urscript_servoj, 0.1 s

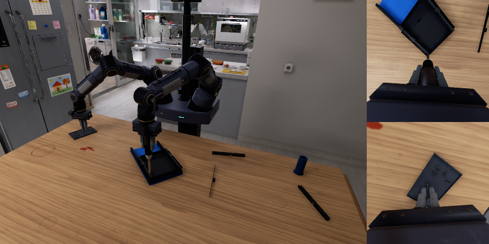R joints 7 66 -67 86 60 51 81, 402 -526 38, 0 0 -100, 28 -96 0, 8. L joints -9 63 10 48 -29 77 22, 640 92 209, 0 0 -100, 1 100 0, 32. Torso joints 552. Base. Camera 1301 503 723, -83 -32 -46, -37 93 3
servoj([0.1232, 1.1541, -1.1779, 1.5014, 1.0552, 0.8965, 1.4219]) # right
rq_move(235) # right
servoj([-0.1601, 1.0927, 0.1690, 0.8382, -0.5050, 1.3395, 0.3893]) # left
rq_move(181) # left
set_torso([0.552])
set_base([0.000, 0.000, 0.0000])

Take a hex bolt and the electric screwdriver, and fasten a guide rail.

rq_move(234) # right
servoj([-0.1525, 1.0887, 0.1663, 0.8639, -0.5066, 1.3162, 0.3931]) # left
rq_move(255) # left
set_base([0.000, 0.000, 0.0001])
